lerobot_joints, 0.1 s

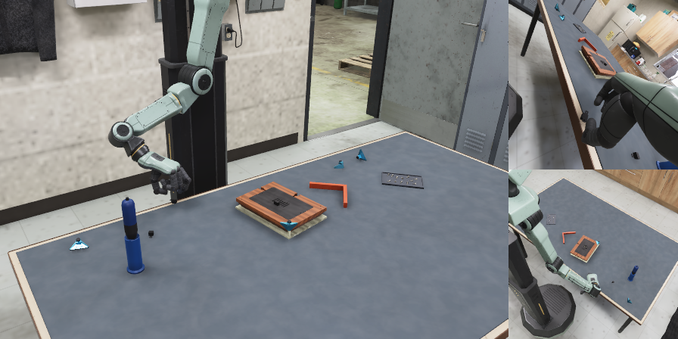R joints 78 11 65 42 -100 -127, 284 -311 33, 20 6 -98, 69 70 18, 19, tips 22 29 129, 23 83 130, 8 52 90, -13 49 79. Torso joints 794. Base. Camera 1615 -898 836, -74 51 -44, 56 83 1
{"j1.pos": 78.2, "j2.pos": 10.6, "j3.pos": 65.3, "j4.pos": 41.8, "j5.pos": -100.1, "j6.pos": -126.7, "grip.pos": 17, "thumb_x.pos": 22.0, "thumb_y.pos": 29.3, "thumb_z.pos": 129.0, "index_x.pos": 22.9, "index_y.pos": 83.1, "index_z.pos": 130.0, "middle_x.pos": 8.3, "middle_y.pos": 52.4, "middle_z.pos": 89.9, "ring_x.pos": -13.2, "ring_y.pos": 48.6, "ring_z.pos": 79.5, "t1.pos": 793.5, "forward.pos": 0.0, "left.pos": 0.0, "turn_left.pos": 0.0}

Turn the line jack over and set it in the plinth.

{"j1.pos": 78.0, "j2.pos": 11.2, "j3.pos": 62.1, "j4.pos": 41.6, "j5.pos": -97.9, "j6.pos": -128.4, "grip.pos": 17, "thumb_x.pos": 22.3, "thumb_y.pos": 29.3, "thumb_z.pos": 128.2, "index_x.pos": 22.8, "index_y.pos": 83.4, "index_z.pos": 130.3, "middle_x.pos": 8.3, "middle_y.pos": 52.5, "middle_z.pos": 90.0, "ring_x.pos": -13.2, "ring_y.pos": 48.1, "ring_z.pos": 79.7, "t1.pos": 793.6, "forward.pos": -0.1, "left.pos": 0.0, "turn_left.pos": 0.0}
